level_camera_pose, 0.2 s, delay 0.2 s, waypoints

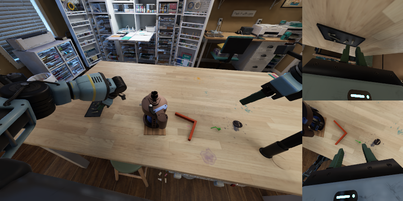R 353 246 260, -16 93 34, 90 0 44, 56. L -317 467 418, -69 72 -10, 15 1 -99, 19. Base. Head 10 45. Camera 521, 0 70 71, 100 0 0
R588562315484593534590500544056 L421617355431572490515501401019 B500500500 E500500

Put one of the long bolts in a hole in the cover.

R589562314484593534591500542056 L421617354432572489516501401019 E497499
